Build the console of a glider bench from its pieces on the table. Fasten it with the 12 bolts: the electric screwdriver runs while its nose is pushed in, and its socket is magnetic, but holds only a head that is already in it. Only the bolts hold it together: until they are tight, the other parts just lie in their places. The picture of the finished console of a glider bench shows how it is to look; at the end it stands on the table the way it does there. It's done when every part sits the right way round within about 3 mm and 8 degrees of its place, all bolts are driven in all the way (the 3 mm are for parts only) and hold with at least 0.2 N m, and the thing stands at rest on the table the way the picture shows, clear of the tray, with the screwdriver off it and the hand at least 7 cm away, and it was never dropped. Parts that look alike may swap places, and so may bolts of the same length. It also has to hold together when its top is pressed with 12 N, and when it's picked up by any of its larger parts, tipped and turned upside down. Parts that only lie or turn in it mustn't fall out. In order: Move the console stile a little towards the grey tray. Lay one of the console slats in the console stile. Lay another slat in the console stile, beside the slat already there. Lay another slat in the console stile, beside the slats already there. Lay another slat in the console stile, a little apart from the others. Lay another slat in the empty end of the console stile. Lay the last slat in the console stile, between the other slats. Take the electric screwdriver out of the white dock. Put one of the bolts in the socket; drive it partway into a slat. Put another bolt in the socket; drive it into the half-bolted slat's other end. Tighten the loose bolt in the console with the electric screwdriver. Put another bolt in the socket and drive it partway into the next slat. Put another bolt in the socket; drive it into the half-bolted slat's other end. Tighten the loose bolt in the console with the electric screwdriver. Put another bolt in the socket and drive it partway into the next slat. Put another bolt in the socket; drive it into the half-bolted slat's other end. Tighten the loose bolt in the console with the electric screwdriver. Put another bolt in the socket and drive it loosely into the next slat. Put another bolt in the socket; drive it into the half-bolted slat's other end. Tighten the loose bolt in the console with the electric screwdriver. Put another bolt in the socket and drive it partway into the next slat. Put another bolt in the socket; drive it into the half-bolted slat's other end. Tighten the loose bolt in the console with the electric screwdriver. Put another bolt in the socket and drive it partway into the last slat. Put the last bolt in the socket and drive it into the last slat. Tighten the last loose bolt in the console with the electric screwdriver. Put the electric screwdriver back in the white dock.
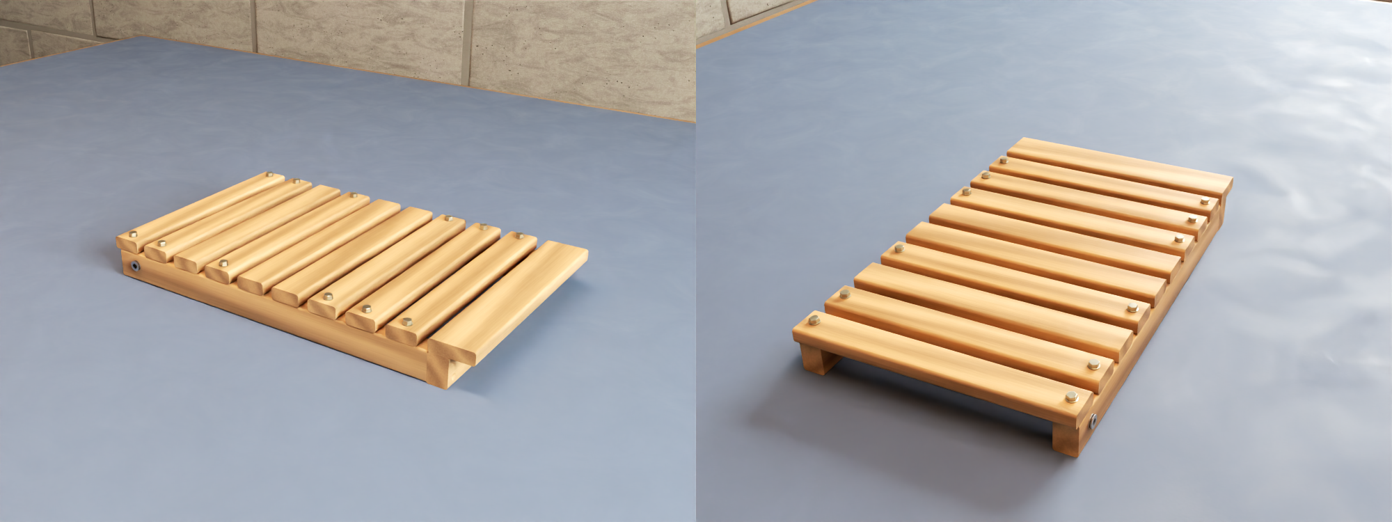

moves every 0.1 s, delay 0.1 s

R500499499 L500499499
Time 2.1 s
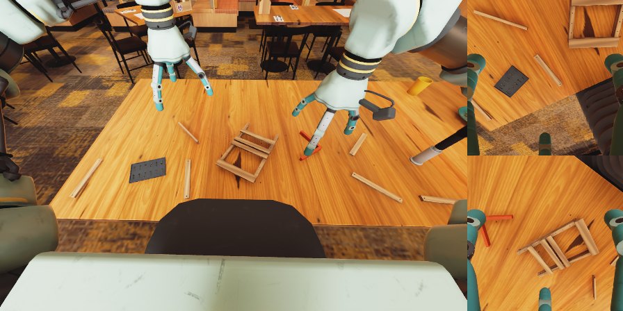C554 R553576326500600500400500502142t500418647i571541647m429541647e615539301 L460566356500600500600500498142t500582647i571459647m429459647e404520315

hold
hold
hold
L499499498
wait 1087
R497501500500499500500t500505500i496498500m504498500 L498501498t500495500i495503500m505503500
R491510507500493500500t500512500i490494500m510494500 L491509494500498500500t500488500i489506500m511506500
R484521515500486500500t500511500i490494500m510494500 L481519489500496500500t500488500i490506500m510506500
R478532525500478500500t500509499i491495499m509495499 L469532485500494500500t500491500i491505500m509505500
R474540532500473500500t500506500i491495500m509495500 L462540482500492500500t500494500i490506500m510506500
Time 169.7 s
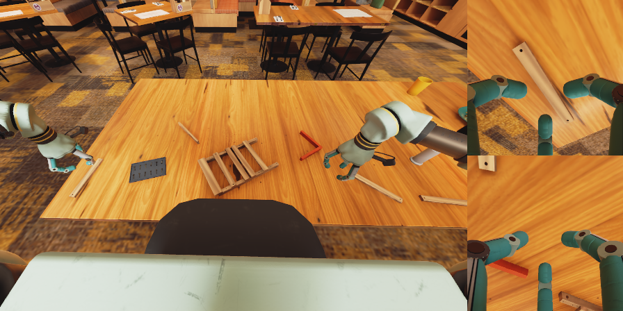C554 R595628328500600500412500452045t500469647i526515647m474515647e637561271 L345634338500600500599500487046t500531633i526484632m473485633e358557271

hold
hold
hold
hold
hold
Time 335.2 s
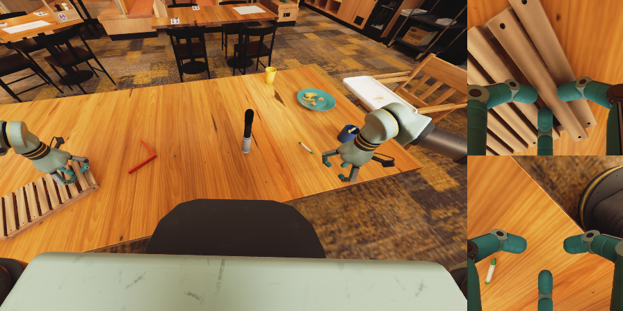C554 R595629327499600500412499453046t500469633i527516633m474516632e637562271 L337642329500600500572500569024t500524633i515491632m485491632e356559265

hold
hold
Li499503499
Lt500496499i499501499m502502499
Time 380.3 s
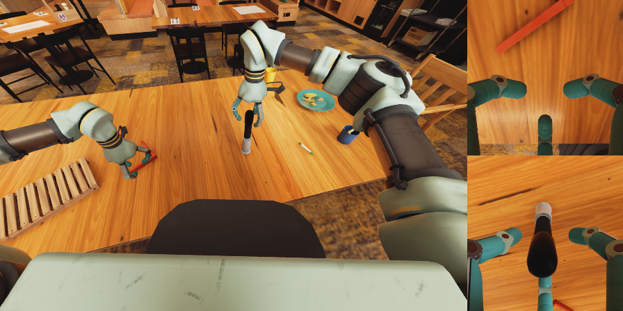C554 R513605368501600499448499415063t500460647i534520647m466520647e570551326 L405631331500600500573500569046t500531632i527484632m473484632e361559277

R502536498t500506500i496497500m504497500
R502527499e499524499
R501518499t500506500i496497500m504498500
R501514499t500505500i495498500m504498500
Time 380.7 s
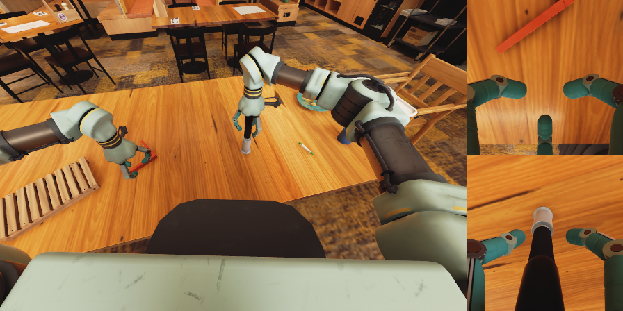C554 R514615368500600499448499415053t500466647i531517647m470517647e570558326 L405630331500600500573500569046t500531632i527484632m473484632e361558277

R501512499i495498500m504498500
R501511499t500504499i495498499m505497499
R501512498t500510497i488493496m512493496 L501499499
Rt500501500i500499500m501500500
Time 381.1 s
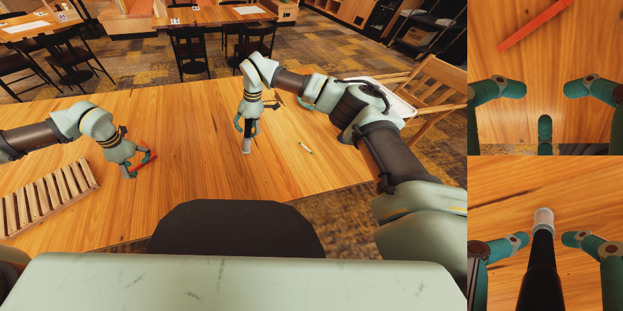C554 R513617369500600500448500415039t500473646i524514645m476513645e570560327 L405630331501600500573500569046t500531632i527484632m473484632e361558278

Rt500497501
Ri505503502
hold
hold
hold
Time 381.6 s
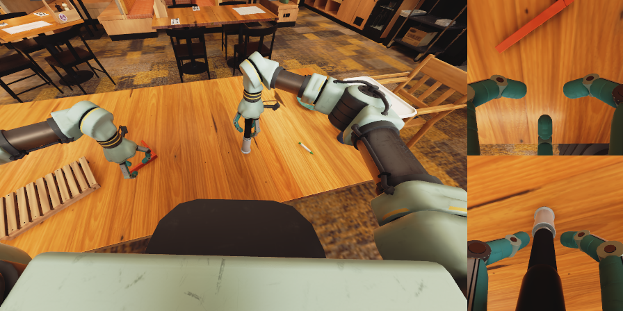C554 R513617369500600501448500415043t500471647i525515647m475515646e570560327 L405630331501600500573500569046t500531632i527484632m473484632e361559278

hold
R502512498
R503515498t500501500i499500500
R503516498t500505500i496498500m504498500
hold
Rt500505500i496497500m504498500
Rt500505500i496497500m504497500
R502516497t500505500i496497500
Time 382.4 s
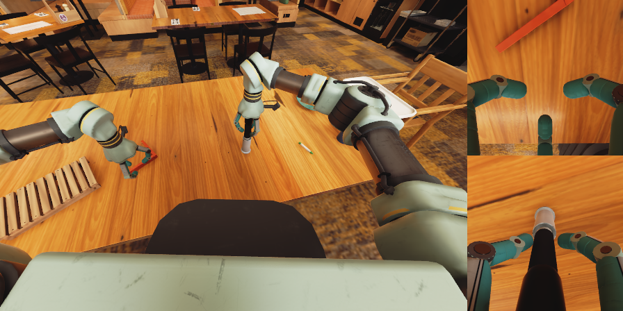C554 R513617370500600501448500415032t500477647i521512647m479513646e570560327 L405630332501600500573500569046t500531632i527484632m473484632e361559279

Rt500505500i496498500m504497500
Rt500501500i496498500m499500500
Ri496498500m499500500
Rt500500499i496497500
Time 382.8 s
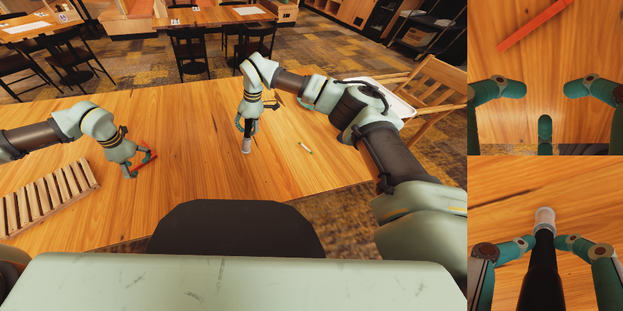C554 R513617369500600501448501415027t500478647i516509647m479512647e570560327 L405630332500600500573500569046t500531632i527484632m473484632e361559279

Ri498499500
Rt500510496i490494494m511494495
Rt500518492i480489487m521488489
Rt500523489i474485482m527485484
hold
Rm525485484
hold
R502510497
R502502497
R502494497i476486483
R502485497
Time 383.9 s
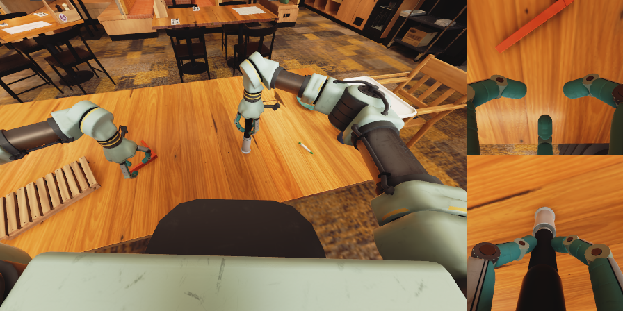C554 R513617369500600500448500415023t500480646i514508646m481511646e570560326 L405630331501600500573500569046t500531632i527484632m473484632e361558278

R502477497
R501469497
R500463498
R500458499
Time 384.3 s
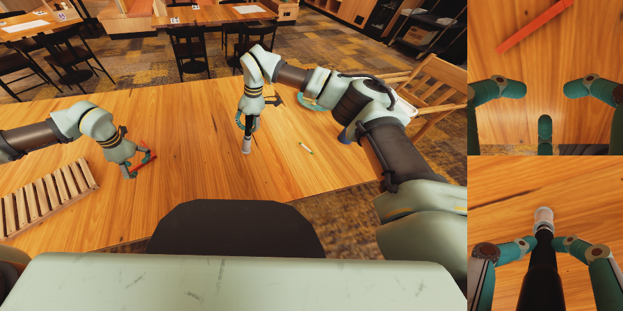C555 R514611368500600499448500415023t500480646i514509646m481511646e570554326 L405630330500600500573500569046t500531632i527484632m473484632e361558276

R500453500
R501450500
R506454493
R516462483
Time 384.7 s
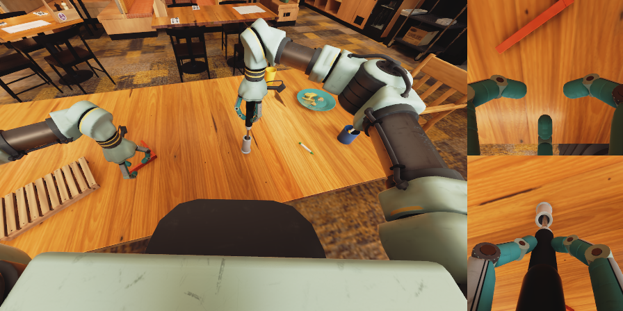C555 R513596368501600499448500415023t500480646i514509646m481511646e570543326 L405630330501600500573500569046t500531632i527484632m473484632e361558277

R528477471
R539491462
R545502456
R546508454e555516480
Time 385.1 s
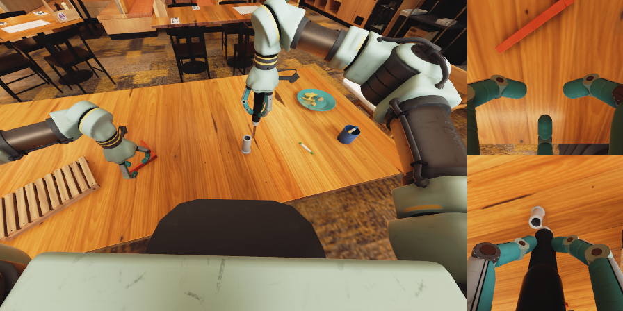C554 R523589359501600500448500415023t500480646i514508646m481511646e584541321 L405630330501600500573500569046t500531632i527484632m473484632e361558277

R541508458
R534506465
R523502476
R512500486
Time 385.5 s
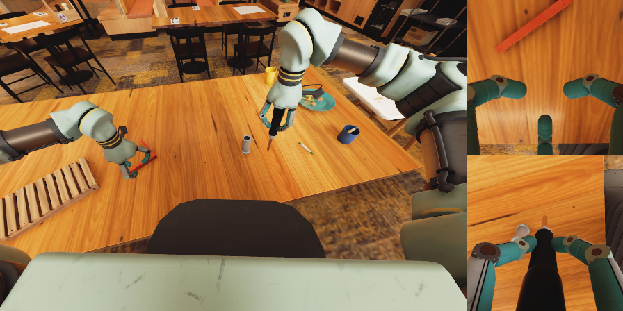C554 R535592346500600500448500415023t500480646i514508646m481511646e598546315 L405630331500600500573500569046t500531632i527484632m473484632e361558277

hold
hold
hold
R501498499
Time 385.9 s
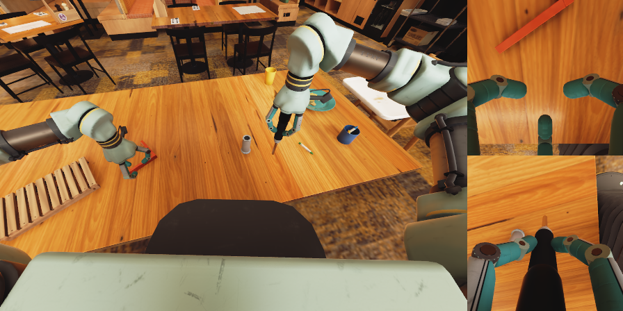C554 R537592344500600499448500415023t500480646i514508646m481511646e599546315 L405631331500600500573500569046t500531632i527484632m473484632e361558277

hold
hold
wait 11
B499505502
B497515508
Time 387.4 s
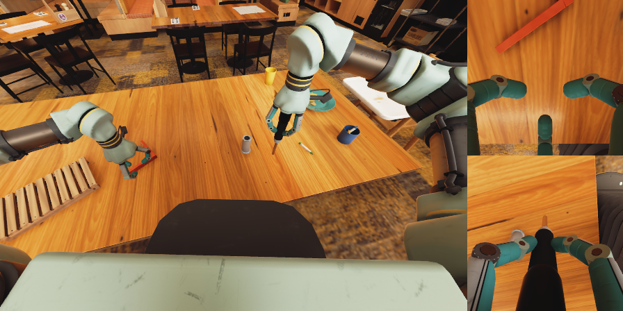C555 R537593344500600499448499415023t500480646i514508646m481511646e599546314 L404630331500600500573500569046t500531632i527484632m473484632e360558277

B495528516
B492541522
B490551527
B489556530
